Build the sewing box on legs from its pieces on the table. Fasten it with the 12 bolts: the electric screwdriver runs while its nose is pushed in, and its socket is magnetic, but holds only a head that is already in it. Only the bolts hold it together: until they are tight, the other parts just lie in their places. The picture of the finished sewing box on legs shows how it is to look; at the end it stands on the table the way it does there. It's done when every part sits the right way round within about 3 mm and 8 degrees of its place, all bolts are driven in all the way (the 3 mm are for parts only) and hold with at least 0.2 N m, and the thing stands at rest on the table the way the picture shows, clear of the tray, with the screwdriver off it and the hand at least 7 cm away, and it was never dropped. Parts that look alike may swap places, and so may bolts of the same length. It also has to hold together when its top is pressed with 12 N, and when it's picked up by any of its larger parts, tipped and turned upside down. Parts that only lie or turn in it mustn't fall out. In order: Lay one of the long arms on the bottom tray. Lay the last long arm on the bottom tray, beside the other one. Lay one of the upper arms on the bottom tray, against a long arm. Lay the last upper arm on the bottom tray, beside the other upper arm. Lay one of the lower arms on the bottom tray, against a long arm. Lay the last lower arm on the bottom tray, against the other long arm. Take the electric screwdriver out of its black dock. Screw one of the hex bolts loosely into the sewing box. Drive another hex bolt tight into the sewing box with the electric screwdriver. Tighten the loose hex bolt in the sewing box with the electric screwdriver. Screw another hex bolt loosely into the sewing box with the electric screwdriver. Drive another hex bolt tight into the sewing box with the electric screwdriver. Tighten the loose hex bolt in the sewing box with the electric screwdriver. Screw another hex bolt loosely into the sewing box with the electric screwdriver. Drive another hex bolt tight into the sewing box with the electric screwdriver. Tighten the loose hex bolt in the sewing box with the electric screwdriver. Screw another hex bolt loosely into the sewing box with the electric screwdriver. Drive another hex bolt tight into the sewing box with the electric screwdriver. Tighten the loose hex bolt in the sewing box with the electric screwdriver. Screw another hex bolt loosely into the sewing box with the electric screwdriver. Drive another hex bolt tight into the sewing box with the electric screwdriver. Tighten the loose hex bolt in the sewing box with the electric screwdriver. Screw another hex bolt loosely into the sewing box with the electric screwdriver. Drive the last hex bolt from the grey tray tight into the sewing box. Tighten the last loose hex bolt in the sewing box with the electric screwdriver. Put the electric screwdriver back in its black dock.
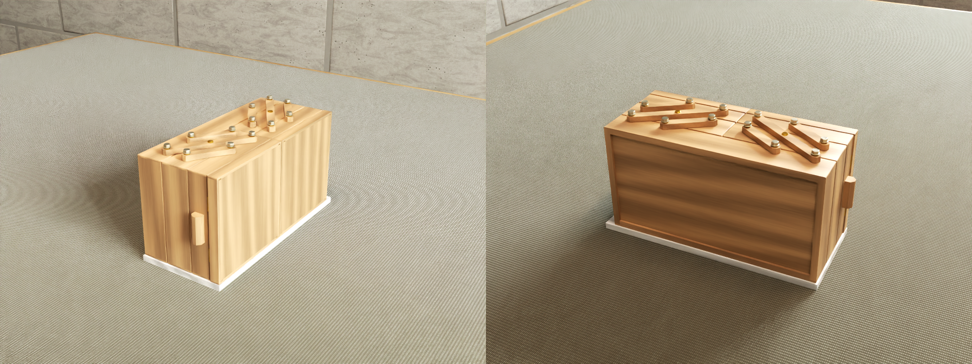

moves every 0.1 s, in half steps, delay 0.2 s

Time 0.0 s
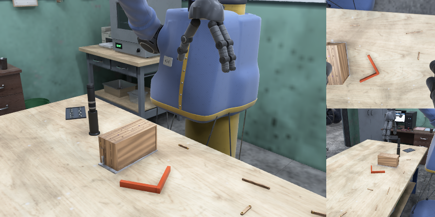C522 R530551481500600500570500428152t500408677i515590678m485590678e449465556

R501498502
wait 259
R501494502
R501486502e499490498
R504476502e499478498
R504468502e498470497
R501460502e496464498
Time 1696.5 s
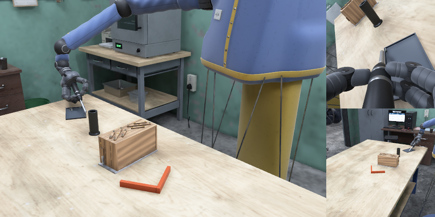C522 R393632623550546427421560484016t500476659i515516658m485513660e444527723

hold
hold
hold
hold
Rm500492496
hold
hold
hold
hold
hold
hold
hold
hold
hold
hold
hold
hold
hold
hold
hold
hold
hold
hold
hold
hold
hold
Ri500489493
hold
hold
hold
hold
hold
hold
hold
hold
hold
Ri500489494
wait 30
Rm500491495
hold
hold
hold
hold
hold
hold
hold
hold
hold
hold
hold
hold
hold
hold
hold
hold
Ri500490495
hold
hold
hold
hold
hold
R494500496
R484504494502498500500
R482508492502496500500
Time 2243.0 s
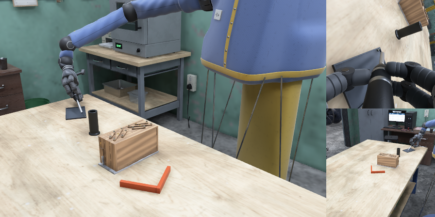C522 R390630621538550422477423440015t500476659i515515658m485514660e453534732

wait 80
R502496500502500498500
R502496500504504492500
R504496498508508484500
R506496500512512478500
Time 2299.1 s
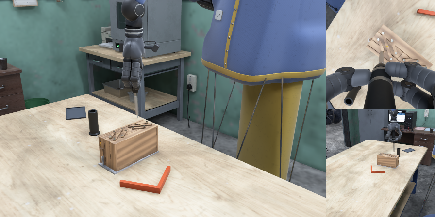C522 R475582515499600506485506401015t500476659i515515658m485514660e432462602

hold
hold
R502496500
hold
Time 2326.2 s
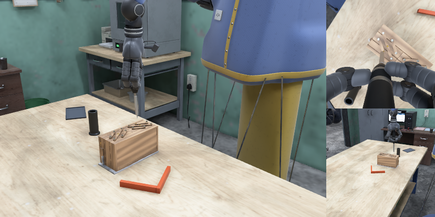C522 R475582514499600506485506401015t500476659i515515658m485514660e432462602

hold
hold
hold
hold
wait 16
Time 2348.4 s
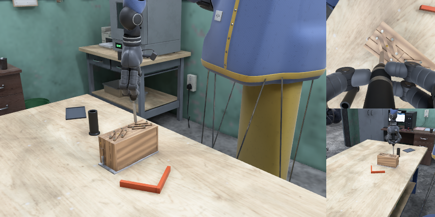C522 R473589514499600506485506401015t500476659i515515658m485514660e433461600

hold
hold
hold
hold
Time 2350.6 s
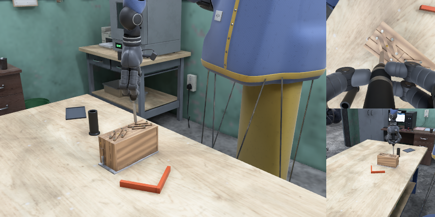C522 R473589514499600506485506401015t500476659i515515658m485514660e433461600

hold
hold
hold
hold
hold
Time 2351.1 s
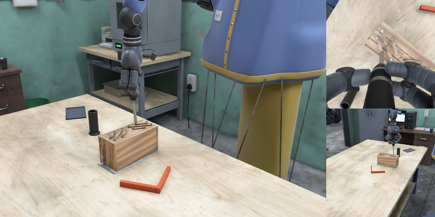C522 R473589514499600506485506401015t500476659i515515658m485514660e433461600

hold
hold
hold
hold
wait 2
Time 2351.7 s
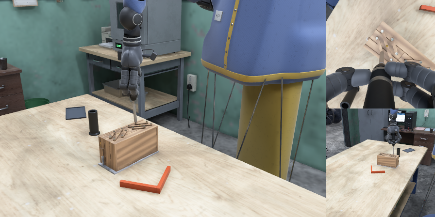C522 R473589514499600506485506401015t500476659i515515658m485514660e433461600

hold
hold
hold
hold
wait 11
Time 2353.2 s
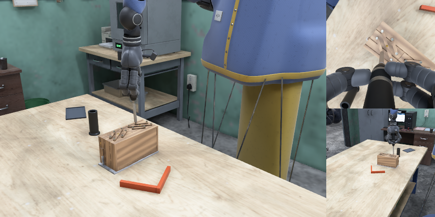C522 R473589514499600506485506401015t500476659i515515658m485514660e433461600

hold
R502500500
R502504500
hold
R504506498
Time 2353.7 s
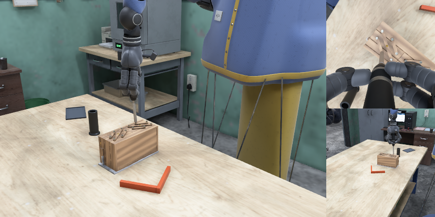C522 R473590514499600506485506401015t500476659i515515658m485513660e433462600

hold
hold
hold
R502504500
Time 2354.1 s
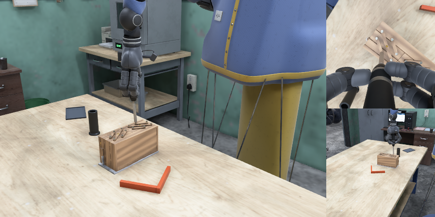C522 R473590514499600506485506401015t500476659i515515658m485513659e433462600

hold
hold
hold
R502504500
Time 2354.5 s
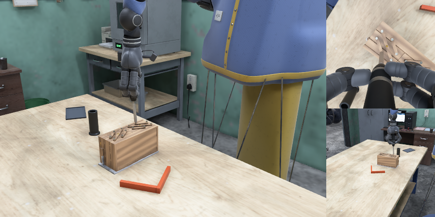C522 R473590514499600506485506401015t500476659i515515658m485513659e433462600

hold
hold
hold
R504504500
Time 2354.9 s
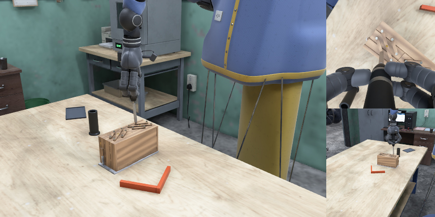C522 R473590514499600506485506401015t500476659i515515658m485513659e433462600

hold
R502504500
Re500502498
R502504500
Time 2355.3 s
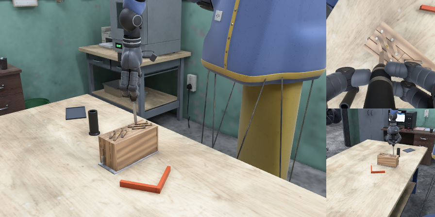C522 R473590514499600506485506401015t500476659i515515658m485513659e433462600

hold
hold
R502506500
hold
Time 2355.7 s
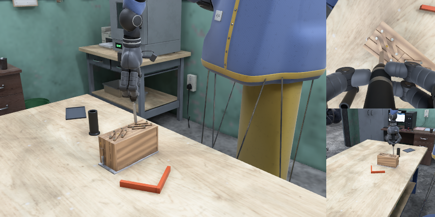C522 R473591514499600506485506401015t500476659i515515658m485513659e433462600

hold
hold
hold
hold
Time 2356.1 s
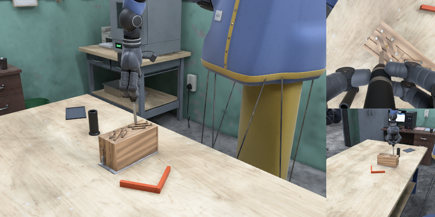C522 R473591514499600506485506401015t500476659i515515658m485513659e433462600

hold
hold
hold
hold
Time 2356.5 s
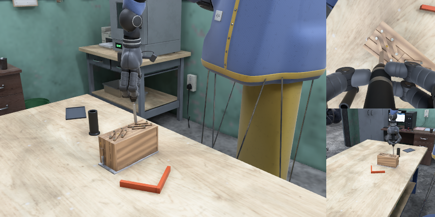C522 R473591514499600506485506401015t500476659i515515658m485513659e433462600

R504504500
hold
R502506500
hold
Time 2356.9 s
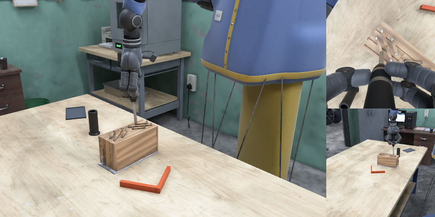C522 R473591514499600506485506401015t500476659i515515658m485513659e433462599

hold
hold
hold
hold
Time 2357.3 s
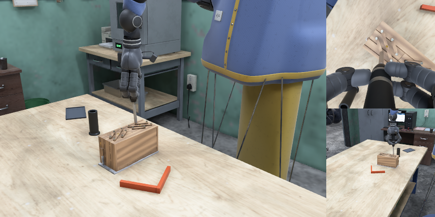C522 R473591514499600506485506401015t500476659i515515658m485513659e433462599

R502506500
hold
hold
hold
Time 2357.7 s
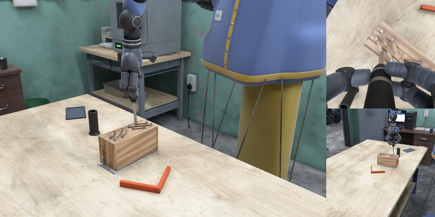C522 R473591514499600506485506401015t500476659i515515658m485513659e433462599

hold
hold
R504506500
hold
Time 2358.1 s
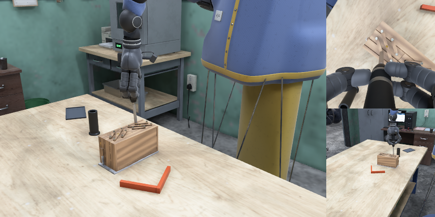C522 R473591514499600506485506401015t500476659i515515658m485513659e433462599

hold
hold
Rm500490495
hold
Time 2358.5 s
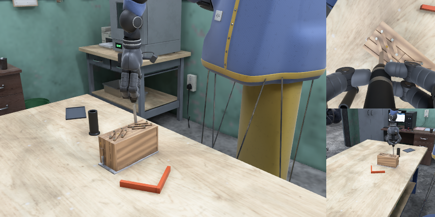C522 R473592514499600506485506401015t500476659i515515658m485513659e433462599

hold
R502506500
hold
hold
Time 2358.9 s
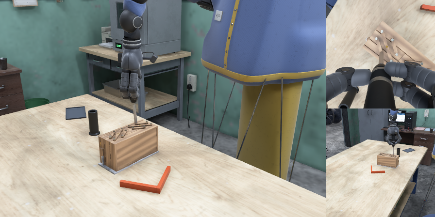C522 R473592514499600506485506401015t500476659i515514658m485514659e433463599

hold
hold
hold
hold
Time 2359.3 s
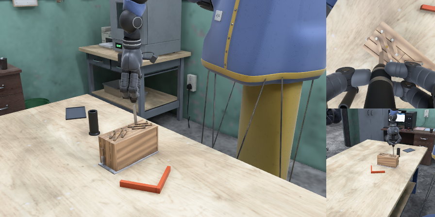C522 R473592514499600506485506401015t500477658i515515658m485514659e433463599

hold
hold
hold
hold
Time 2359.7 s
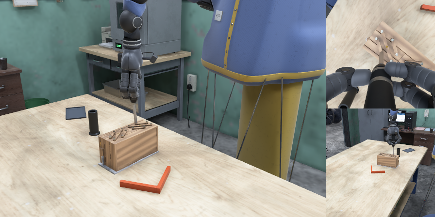C522 R473592514499600506485506401015t500477658i515515658m485514659e433463599

hold
hold
hold
hold
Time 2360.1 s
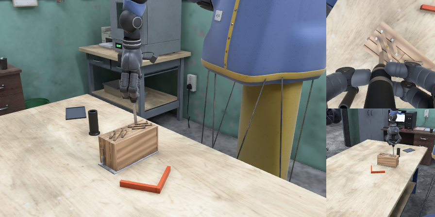C522 R473592514499600506485506401015t500477658i515515658m485514659e433463599

hold
hold
hold
hold
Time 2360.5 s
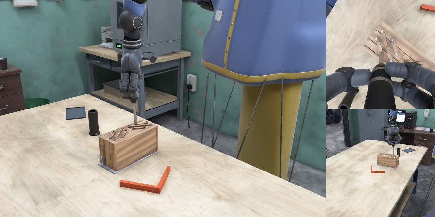C522 R473592514499600506485506401015t500477658i515515658m485514659e433463599

hold
hold
hold
hold
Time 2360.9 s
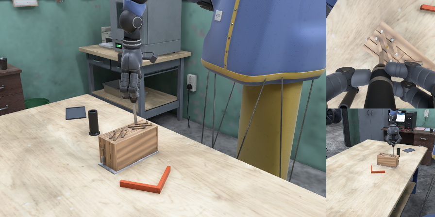C522 R473592514499600506485506401015t500477658i515515658m485514659e433463599

hold
hold
hold
hold
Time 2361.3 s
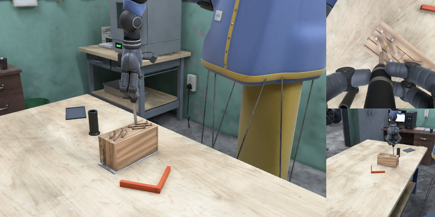C522 R473592514499600506485506401015t500477658i515515658m485514659e433463599

hold
hold
hold
hold
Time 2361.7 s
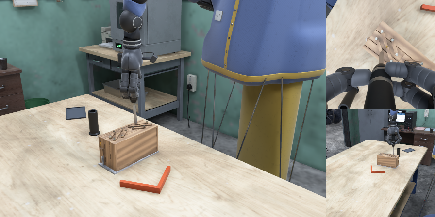C522 R473592514499600506485506401015t500477658i515515658m485514659e433463599

hold
hold
hold
hold
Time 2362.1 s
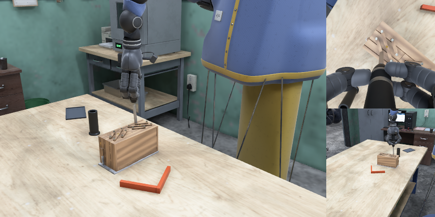C522 R473592514499600506485506401015t500477658i515515658m485514659e433463599

hold
hold
hold
hold
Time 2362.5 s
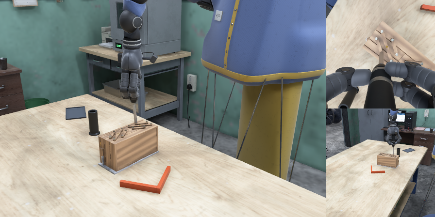C522 R473592514499600506485506401015t500477658i515515658m485514659e433463599

hold
hold
hold
hold
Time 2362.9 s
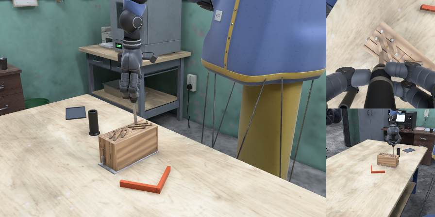C522 R473592514499600506485506401015t500477658i515515658m485514659e433463599

hold
hold
hold
hold
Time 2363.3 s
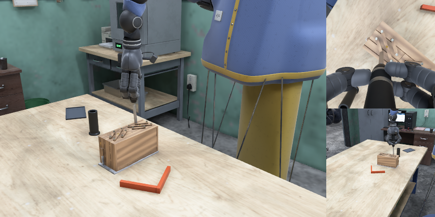C522 R473592514499600506485506401015t500477658i515515658m485514659e433463599

hold
hold
hold
hold
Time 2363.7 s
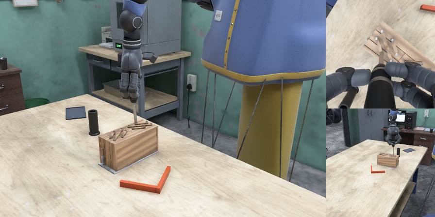C522 R473592514499600506485506401015t500477658i515515658m485514659e433463599

hold
hold
hold
hold
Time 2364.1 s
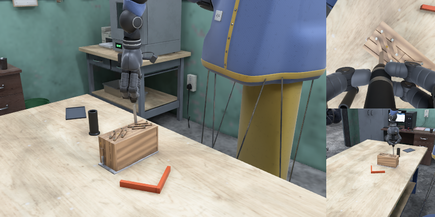C522 R473592514499600506485506401015t500477658i515515658m485514659e433463599

hold
hold
hold
hold
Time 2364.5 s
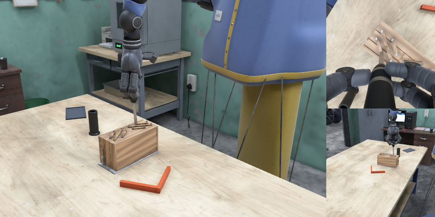C522 R473592514499600506485506401015t500477658i515515658m485514659e433463599

hold
hold
hold
hold
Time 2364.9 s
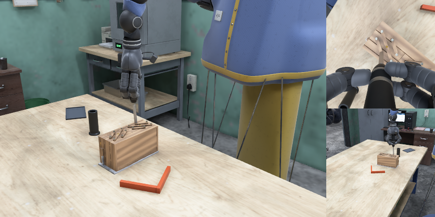C522 R473592514499600506485506401015t500477658i515515658m485514659e433463599

hold
hold
hold
R502504500
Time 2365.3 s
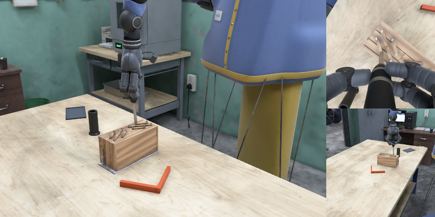C522 R473592514499600506485506401015t500477658i515515658m485514659e433463599

R502500500
R498498502498500498500
R490500504496500490500
R482504508496502482500m500490495
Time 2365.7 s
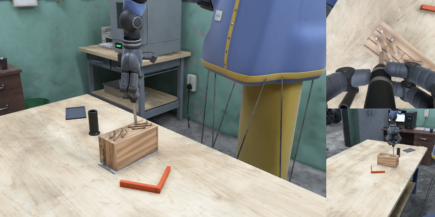C522 R473591514499600506485506401015t500477658i515515658m485514659e433463600

R474506510494502474500
R468508510490502470500i500492497e465548579
R470510510490500470500
R476508508492500474500
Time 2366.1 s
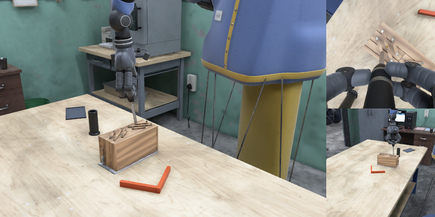C522 R469592515514599502485504401015t500477659i515515658m485514659e427470614

R484504504496500482500
R490496500498500490500
R496486496
R496476492500502504500
